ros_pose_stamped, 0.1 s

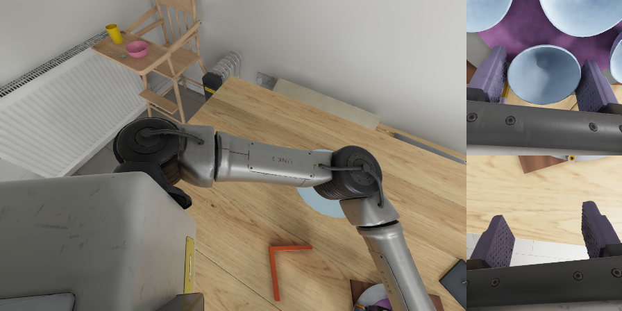R 454 -305 108, 7 20 -98, 95 -32 0, 76. L 514 -123 38, 16 -9 -98, -35 -93 3, 76. Base. Camera 165 66 634, 4 49 -87, 100 -8 0
right_pose: {position: {x: 0.4541, y: -0.3054, z: 0.1075}, orientation: {x: -0.806, y: -0.582, z: -0.088, w: 0.062}}
right_gripper: {position: 0.0761}
left_pose: {position: {x: 0.5137, y: -0.1229, z: 0.0380}, orientation: {x: 0.980, y: -0.178, z: 0.087, w: 0.029}}
left_gripper: {position: 0.0763}
base: {forward: 0.0000, left: 0.0000, turn_left: 0.000}

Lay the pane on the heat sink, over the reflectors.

right_pose: {position: {x: 0.4545, y: -0.3054, z: 0.1078}, orientation: {x: -0.806, y: -0.582, z: -0.088, w: 0.061}}
left_pose: {position: {x: 0.5144, y: -0.1224, z: 0.0451}, orientation: {x: 0.980, y: -0.178, z: 0.087, w: 0.030}}
left_gripper: {position: 0.0813}
